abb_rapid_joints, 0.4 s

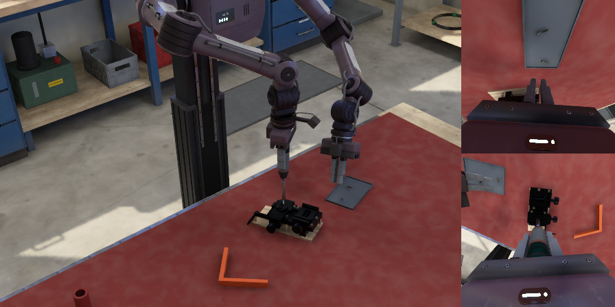R joints 98 22 -120 94 -62 5 -54, 475 -94 226, 0 0 -100, 58 -82 0, 34. L joints 24 33 -47 83 -48 -31 22, 496 100 80, 25 -36 -90, 93 33 13, 9. Torso joints 873. Base. Camera 1619 -1061 1263, -68 47 -56, 59 80 -5
T_ROB_R: MoveAbsJ [97.9,22.2,-120.3,94.3,-62.0,4.9,-53.5], vmax, fine, tool0;
T_ROB_R: g_MoveTo 33.8;
T_ROB_L: MoveAbsJ [24.0,32.8,-47.1,82.7,-48.4,-31.1,22.2], vmax, fine, tool0;
T_ROB_L: g_MoveTo 9.5;
Set_torso [872.8];
Set_base [0.0,0.0,0.0];

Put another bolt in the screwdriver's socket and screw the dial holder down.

T_ROB_R: MoveAbsJ [97.9,22.3,-120.2,94.5,-62.0,4.8,-53.5], vmax, fine, tool0;
T_ROB_R: g_MoveTo 0.0;
T_ROB_L: MoveAbsJ [28.2,18.9,-36.6,69.1,-64.1,-50.0,61.9], vmax, fine, tool0;
T_ROB_L: g_MoveTo 9.7;
Set_base [0.0,-0.1,0.0];
